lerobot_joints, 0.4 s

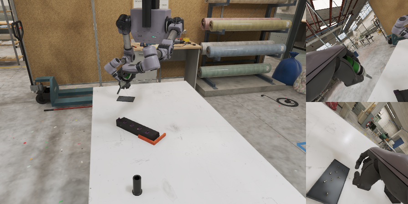R joints -28 3 128 46 -99 -90, 208 -155 107, 6 11 -99, -14 99 10, 0, tips 15 36 109, 22 57 110, 5 44 74, -11 40 66, -27 37 59. L joints 63 -2 44 66 -101 -75, 648 51 382, -6 -46 -89, 8 88 -46, 29, tips 15 -24 124, 22 -68 125, 5 -67 125, -12 -43 56, -28 -40 51. Torso joints 563. Base. Camera 1727 560 831, -85 -26 -45, -30 95 2
{"right_j1.pos": -27.7, "right_j2.pos": 2.6, "right_j3.pos": 128.3, "right_j4.pos": 45.8, "right_j5.pos": -98.6, "right_j6.pos": -90.1, "right_grip.pos": 0, "right_thumb_x.pos": 15.4, "right_thumb_y.pos": 35.8, "right_thumb_z.pos": 108.6, "right_index_x.pos": 21.8, "right_index_y.pos": 57.0, "right_index_z.pos": 109.5, "right_middle_x.pos": 5.0, "right_middle_y.pos": 43.5, "right_middle_z.pos": 74.4, "right_ring_x.pos": -11.3, "right_ring_y.pos": 39.8, "right_ring_z.pos": 66.1, "right_little_x.pos": -27.0, "right_little_y.pos": 37.4, "right_little_z.pos": 59.3, "left_j1.pos": 63.4, "left_j2.pos": -1.5, "left_j3.pos": 43.9, "left_j4.pos": 66.0, "left_j5.pos": -101.3, "left_j6.pos": -75.4, "left_grip.pos": 30, "left_thumb_x.pos": 14.8, "left_thumb_y.pos": -23.6, "left_thumb_z.pos": 124.4, "left_index_x.pos": 22.3, "left_index_y.pos": -67.8, "left_index_z.pos": 125.2, "left_middle_x.pos": 5.0, "left_middle_y.pos": -67.3, "left_middle_z.pos": 125.4, "left_ring_x.pos": -11.8, "left_ring_y.pos": -42.9, "left_ring_z.pos": 55.8, "left_little_x.pos": -27.7, "left_little_y.pos": -40.1, "left_little_z.pos": 50.6, "t1.pos": 562.9, "forward.pos": 0.0, "left.pos": 0.0, "turn_left.pos": 0.0}

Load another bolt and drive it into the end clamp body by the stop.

{"right_j1.pos": -27.6, "right_j2.pos": 2.6, "right_j3.pos": 125.9, "right_j4.pos": 45.6, "right_j5.pos": -96.9, "right_j6.pos": -91.7, "right_grip.pos": 0, "right_thumb_x.pos": 15.5, "right_thumb_y.pos": 35.7, "right_thumb_z.pos": 108.9, "right_index_x.pos": 21.7, "right_index_y.pos": 57.1, "right_index_z.pos": 109.5, "right_middle_x.pos": 5.0, "right_middle_y.pos": 43.5, "right_middle_z.pos": 73.6, "right_ring_x.pos": -11.5, "right_ring_y.pos": 39.7, "right_ring_z.pos": 65.6, "right_little_x.pos": -27.3, "right_little_y.pos": 37.4, "right_little_z.pos": 59.2, "left_j1.pos": 63.5, "left_j2.pos": -1.5, "left_j3.pos": 43.8, "left_j4.pos": 66.0, "left_j5.pos": -101.3, "left_j6.pos": -75.3, "left_grip.pos": 14, "left_thumb_x.pos": 18.8, "left_thumb_y.pos": -57.5, "left_thumb_z.pos": 111.4, "left_index_x.pos": 22.3, "left_index_y.pos": -52.2, "left_index_z.pos": 120.7, "left_middle_x.pos": 4.0, "left_middle_y.pos": -51.8, "left_middle_z.pos": 118.8, "left_ring_x.pos": -11.6, "left_ring_y.pos": -43.0, "left_ring_z.pos": 55.7, "left_little_x.pos": -27.5, "left_little_y.pos": -40.2, "left_little_z.pos": 50.5, "t1.pos": 563.0, "forward.pos": 0.0, "left.pos": -0.1, "turn_left.pos": 0.0}
